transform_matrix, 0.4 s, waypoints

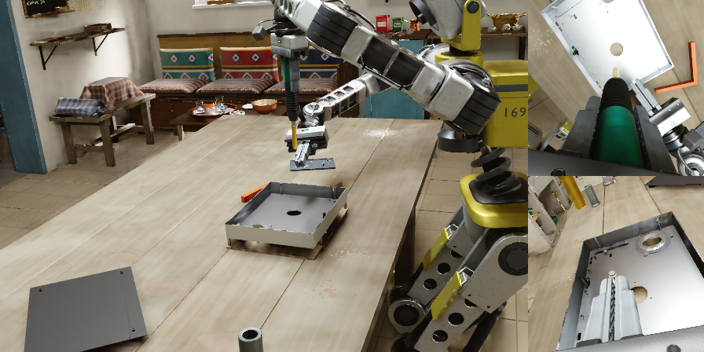R 420 -89 146, 10 93 -34, 98 -16 -15, 2. L 423 -20 365, 0 0 -100, 53 -85 0, 32. Base. Camera 238 1359 647, 18 -92 -34, -98 -16 -7
right matrix: 0.191 0.976 0.105 0.420 0.318 -0.163 0.934 -0.089 0.929 -0.145 -0.341 0.146; gripper: 0.002
left matrix: 0.846 0.533 0.002 0.423 0.533 -0.846 0.002 -0.020 0.003 -0.001 -1.000 0.365; gripper: 0.032
base: 0.000 0.000 0.000

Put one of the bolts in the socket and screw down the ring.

right matrix: 0.037 0.996 0.087 0.420 0.287 -0.094 0.953 -0.074 0.957 -0.010 -0.289 0.151; gripper: 0.000
left matrix: 0.846 0.533 0.003 0.423 0.533 -0.846 0.002 -0.020 0.004 0.000 -1.000 0.366; gripper: 0.000
base: 0.000 0.000 -0.001
